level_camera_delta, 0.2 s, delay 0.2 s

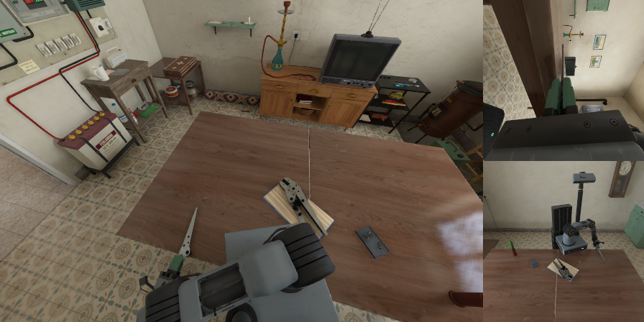R -257 768 93, 21 1 98, -16 -99 4, 4. Base. Camera 779, 0 78 62, 100 0 0

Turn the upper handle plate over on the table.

R500468499516501564496 B500500500
